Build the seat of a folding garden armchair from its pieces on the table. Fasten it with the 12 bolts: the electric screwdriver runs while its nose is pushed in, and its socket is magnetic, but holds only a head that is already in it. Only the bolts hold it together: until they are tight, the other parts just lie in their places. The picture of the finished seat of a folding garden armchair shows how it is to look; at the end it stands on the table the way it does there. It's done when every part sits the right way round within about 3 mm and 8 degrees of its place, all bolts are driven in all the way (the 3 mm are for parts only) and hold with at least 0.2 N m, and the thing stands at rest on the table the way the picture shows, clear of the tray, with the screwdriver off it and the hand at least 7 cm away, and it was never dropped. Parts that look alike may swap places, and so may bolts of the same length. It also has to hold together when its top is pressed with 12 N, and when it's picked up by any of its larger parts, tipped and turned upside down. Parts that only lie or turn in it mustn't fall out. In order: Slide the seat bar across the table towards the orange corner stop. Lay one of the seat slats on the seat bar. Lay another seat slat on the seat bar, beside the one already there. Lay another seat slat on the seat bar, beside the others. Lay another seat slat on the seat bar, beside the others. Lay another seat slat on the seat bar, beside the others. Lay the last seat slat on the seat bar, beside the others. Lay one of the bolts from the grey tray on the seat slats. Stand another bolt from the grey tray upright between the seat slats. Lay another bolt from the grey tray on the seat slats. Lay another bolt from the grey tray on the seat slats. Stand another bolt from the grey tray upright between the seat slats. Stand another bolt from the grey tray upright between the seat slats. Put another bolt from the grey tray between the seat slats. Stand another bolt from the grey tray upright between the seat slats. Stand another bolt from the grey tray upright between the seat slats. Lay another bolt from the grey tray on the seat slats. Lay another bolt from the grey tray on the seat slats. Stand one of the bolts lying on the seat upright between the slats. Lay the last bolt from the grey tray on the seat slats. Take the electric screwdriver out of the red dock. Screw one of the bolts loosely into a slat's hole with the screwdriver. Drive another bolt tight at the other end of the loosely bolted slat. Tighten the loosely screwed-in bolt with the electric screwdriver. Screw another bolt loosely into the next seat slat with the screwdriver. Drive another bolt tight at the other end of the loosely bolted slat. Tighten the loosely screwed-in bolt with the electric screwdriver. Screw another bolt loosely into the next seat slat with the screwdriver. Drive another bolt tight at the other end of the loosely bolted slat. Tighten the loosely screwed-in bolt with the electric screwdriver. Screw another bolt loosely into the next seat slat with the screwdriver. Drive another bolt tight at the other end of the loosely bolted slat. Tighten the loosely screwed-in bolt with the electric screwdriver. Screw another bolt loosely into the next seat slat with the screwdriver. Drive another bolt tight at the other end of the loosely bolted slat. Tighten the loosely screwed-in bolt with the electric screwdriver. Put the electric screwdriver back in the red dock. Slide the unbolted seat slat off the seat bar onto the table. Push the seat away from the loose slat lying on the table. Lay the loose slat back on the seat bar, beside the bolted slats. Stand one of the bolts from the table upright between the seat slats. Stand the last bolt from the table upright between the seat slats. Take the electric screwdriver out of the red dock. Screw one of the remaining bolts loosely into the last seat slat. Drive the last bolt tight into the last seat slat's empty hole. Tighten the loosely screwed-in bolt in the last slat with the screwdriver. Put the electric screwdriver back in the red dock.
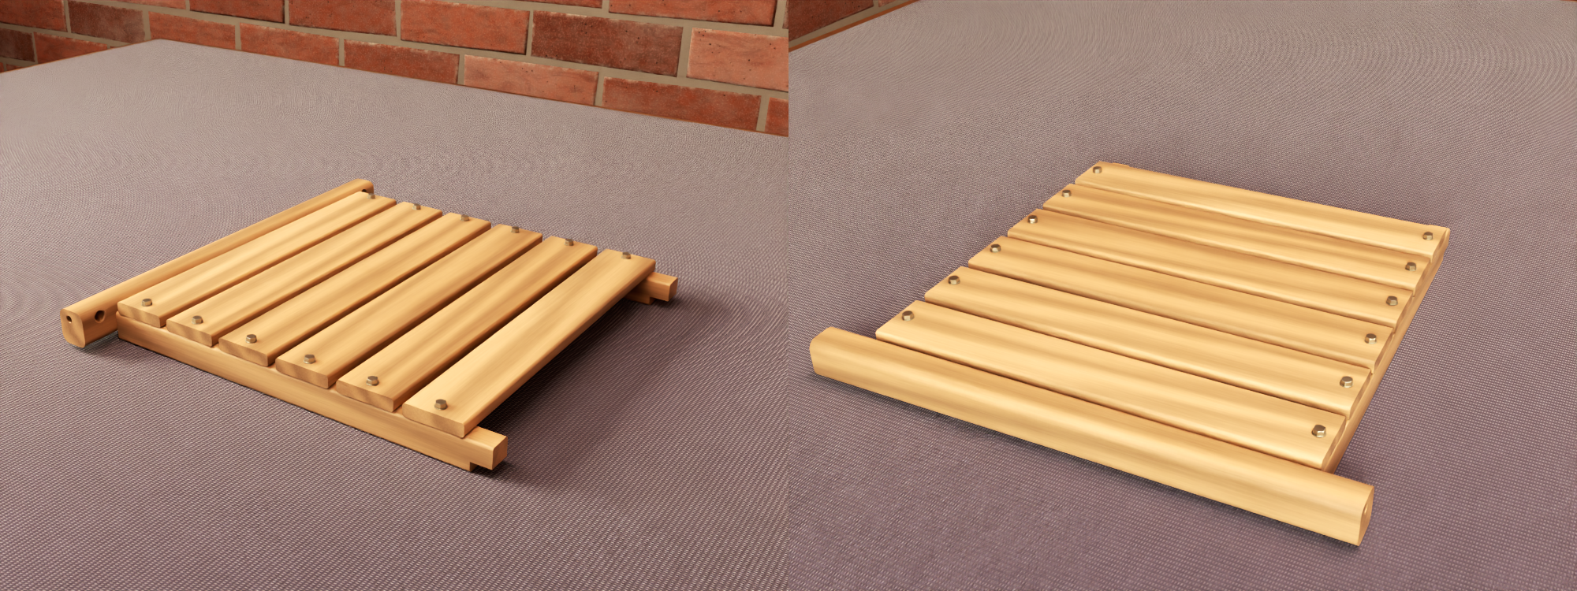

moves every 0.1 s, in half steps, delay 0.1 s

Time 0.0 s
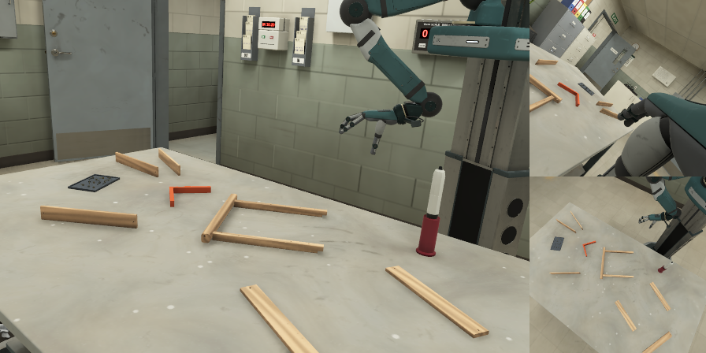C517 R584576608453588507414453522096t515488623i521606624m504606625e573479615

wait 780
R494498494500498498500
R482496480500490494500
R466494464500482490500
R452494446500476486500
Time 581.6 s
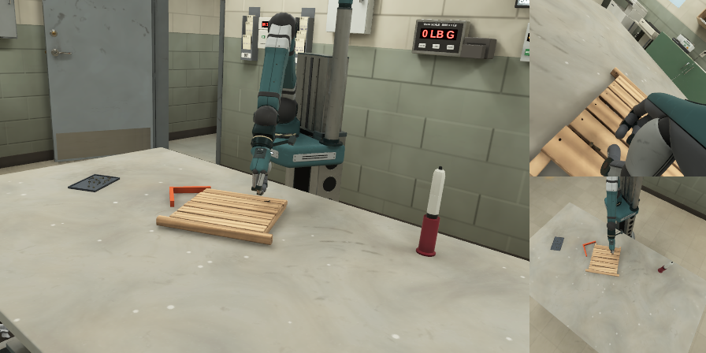C517 R508612572505600499475500403004t518533607i518561608m506543574e520494659

R396494502502518502500
R394494504500516504500
R394494506500516504500
R396492510500516504500
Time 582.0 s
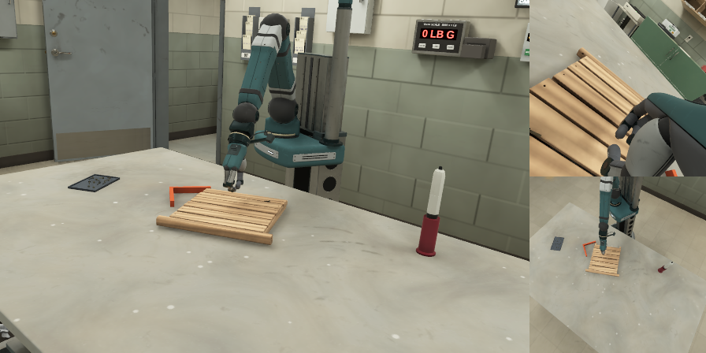C517 R488611572503600499463501407004t518533607i518561608m506543574e514495659

R398492514502516502500
R398492516502516502500
R396496520500516504500
R394498526500516504500
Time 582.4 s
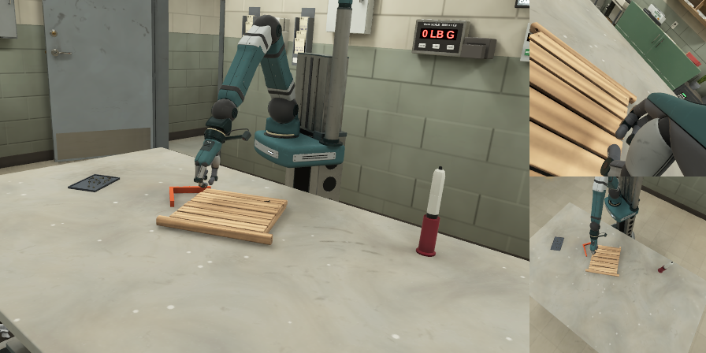C517 R465609574502600500451501413004t518533607i518561608m506543574e505497659

R396498530502516504500
R396498534502516504500
R398500538502516504500
R400498542502516502500
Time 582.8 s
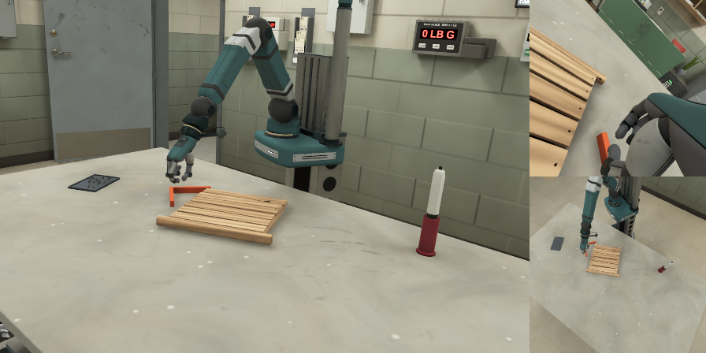C517 R444609580500600501442500419004t518533607i518561608m506543574e497500660

R402500544502516502500
R400504546502516504500
R402506548502514504500
R406504550502514502500
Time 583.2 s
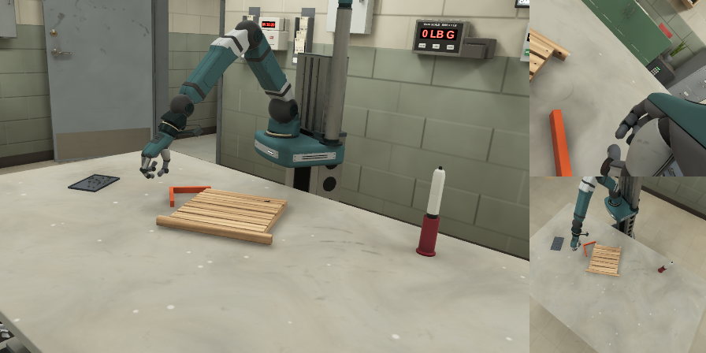C517 R427609588499600502434501425004t518533607i518561608m506543574e491502661

R412502554500514502500
R416502560500514502500
R420502564502514502500
R420504566502514502500
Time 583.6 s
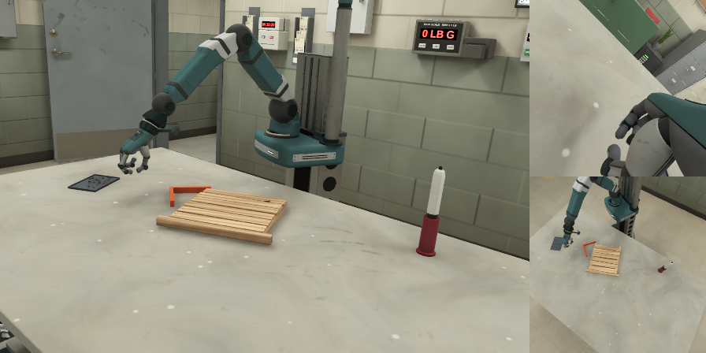C517 R409610598498600503426500432004t518533607i518561608m506543574e484505664

R418504564502514502500
R416502564502514502500
R418506562502514502500t500501500i500499500
R422514558502512502500
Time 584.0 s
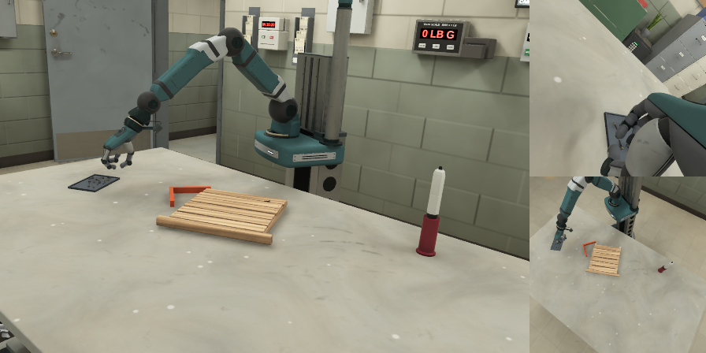C517 R392611611498600505420501440004t518533607i518561608m506543574e476509668

R430526548502510502500t500501499
R438540536500508502500t500501499i500499499m500500498
R450542524500506502500m500500497
R464536518500504502500
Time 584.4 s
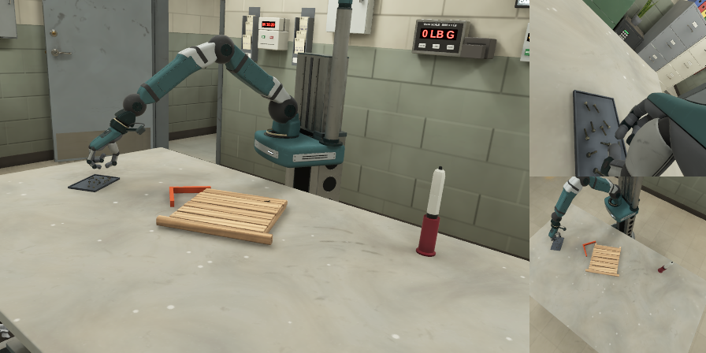C517 R376617621497600506415501447002t518534606i518560607m506543573e466518670

R480522512m500500498
R492510506500502500500
hold
hold
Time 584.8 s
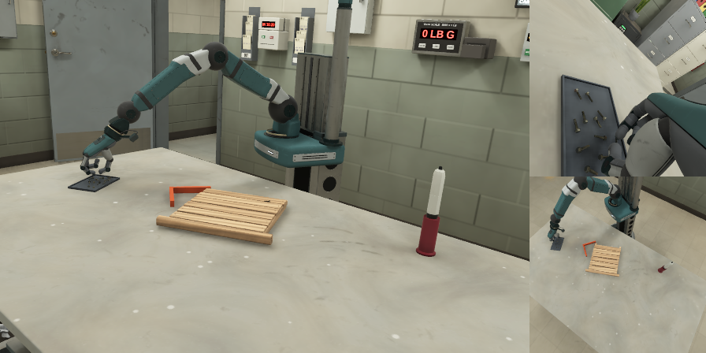C517 R373621622497600506414501448002t518535606i518560607m506543571e464521670

R500500502
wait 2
Rt500499501i500501501m500500501
Rt499497501i499503501m500500502
Rt499496501i499504501
Rm500500502
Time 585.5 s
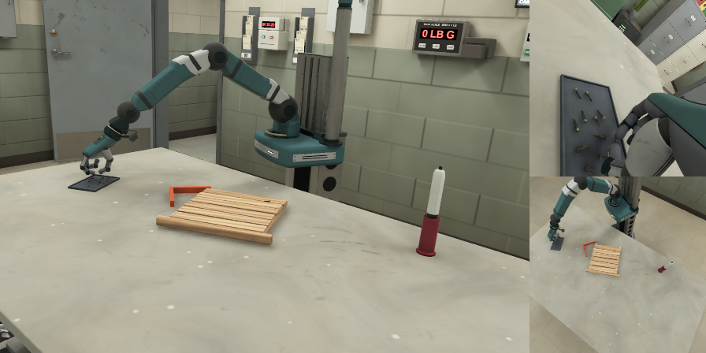C517 R372621623497600506414501449004t518533606i518561608m506543572e464521670

Rt500498500m500500502
Rt500501499i500499499
Rt501507497i501493497m500500499
Rt502514494i503487494m500500497
Rt503519490i504482490
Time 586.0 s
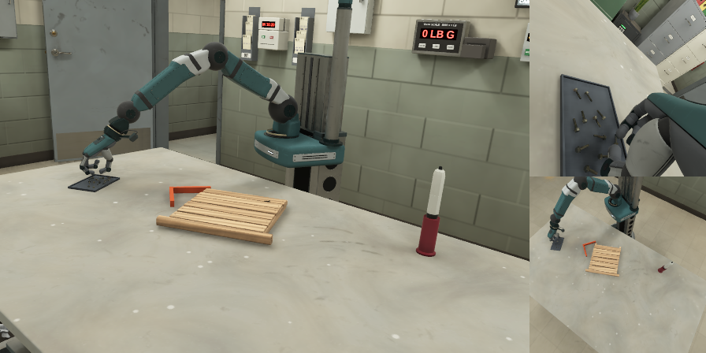C517 R372621623497600506414501449002t518534605i518560606m506543573e464521670

Rt502515492i503487492m500500497
Rt499493504i498507505m500500502
hold
Rm500500502
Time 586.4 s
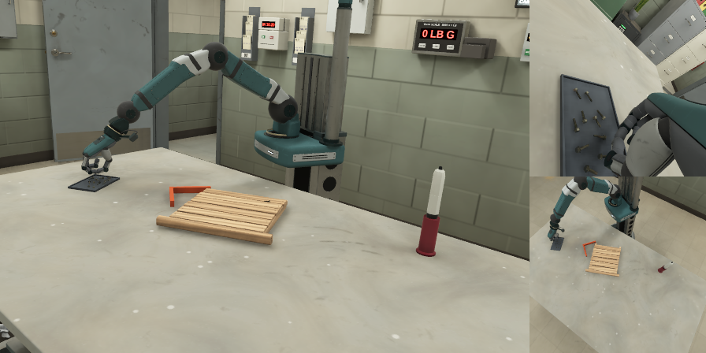C517 R372621623497600506414501449000t518540604i519555605m506543572e464521670

Rm500500502
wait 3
Rt500502499i500499499
Rt500506498i501495498m500500498
Rt501510495i502490495m500500497
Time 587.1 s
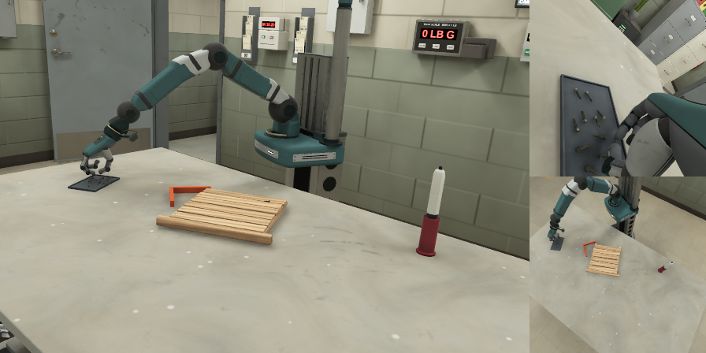C517 R372621623497600506414501449001t518535606i518559607m506543574e464521670

Rt502514493i503487493m500500497
Rt502510495i502491495m500500497
Rt499495503i499505504m500500502
hold
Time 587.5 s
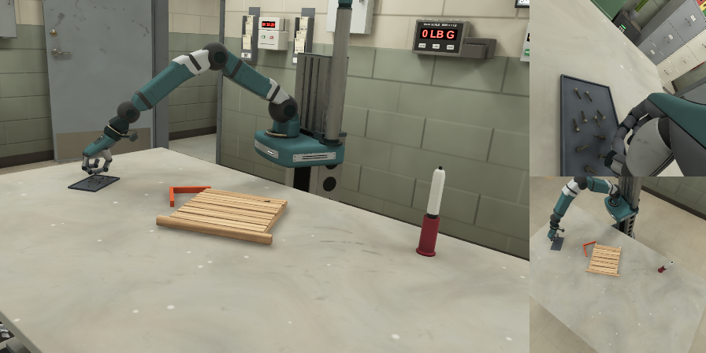C517 R372621623497600506414501449000t519542604i520553605m507543570e464521670

Ri498505503m500501504
hold
hold
hold
hold
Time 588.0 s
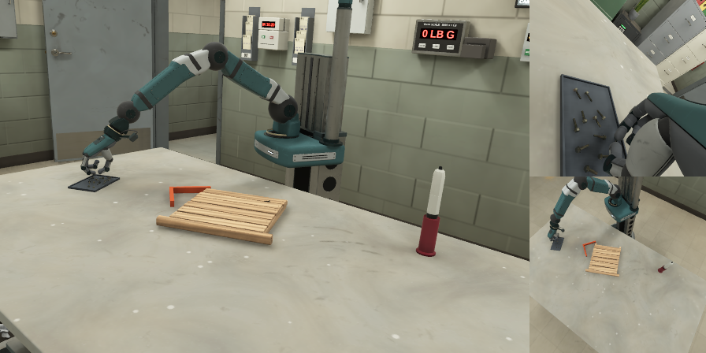C517 R372621623497600506414501449000t517536606i519558608m507544574e464521670

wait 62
R502504490500498502500
R508512478498496504500
R510518476498496504500
R506520484
R502516494
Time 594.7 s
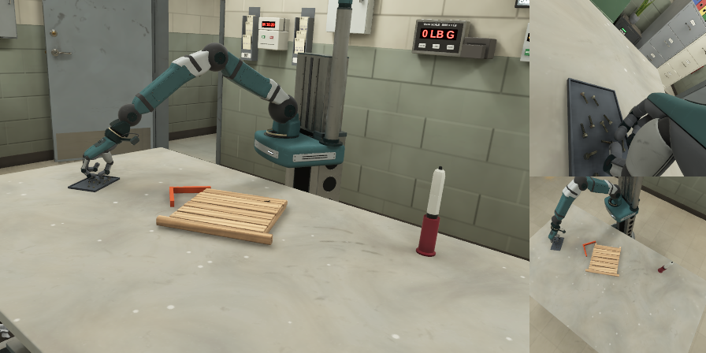C517 R374623619495600505415499447000t517536606i519558608m507544575e464522669

R500510500
R502504502
hold
R500502500
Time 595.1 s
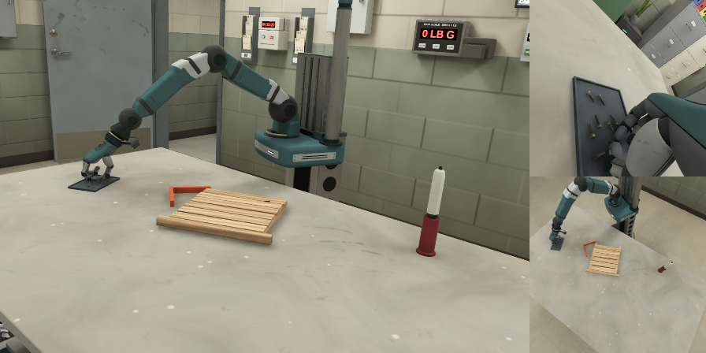C517 R374625619495600505415498447000t517536606i519558608m507544575e464523668

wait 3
R500502500
R500504500
R500506500i499500501
hold
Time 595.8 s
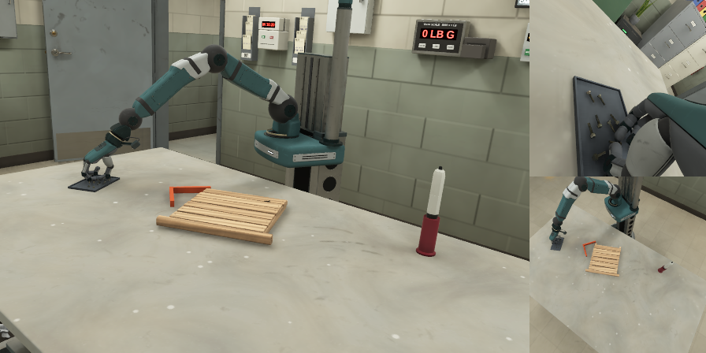C517 R374625619495600505415498447000t517536606i519557607m507544575e464523668

Ri499501501
R500508502
hold
Ri499500501
Rt500504500i500496501
hold
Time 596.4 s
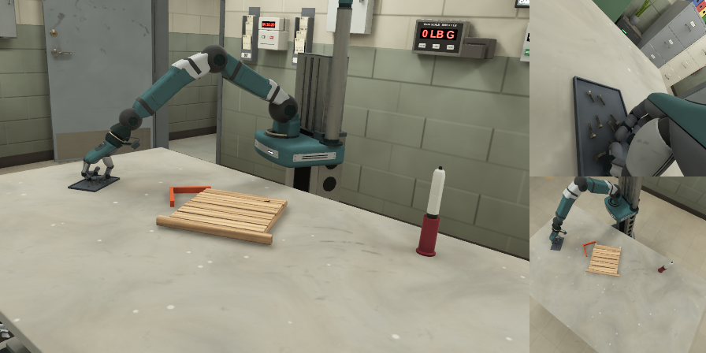C517 R374625619495600505415498447000t517536606i519557607m507544575e463523668

Rt500504500i500496500
Rt500504500i500496500
Rt500499500i500500501
Rt500500499i500498499m500500499
